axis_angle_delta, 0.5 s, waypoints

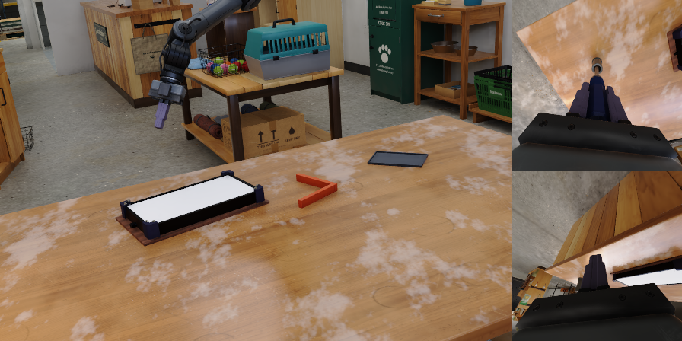R 397 -48 134, 16 51 -84, -95 -14 -27, 0. L 568 517 275, 0 0 -100, -98 -18 0, 30. Base. Camera -462 1430 583, 34 -88 -35, -94 -33 -10

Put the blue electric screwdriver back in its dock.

right position: 0.0 -0.1 0.0; gripper: 0.0
left position: -0.2 0.2 -7.7; rotation: 0.94 -0.28 -0.21 0.3; gripper: 0.0
base: 0.0 0.0 0.0
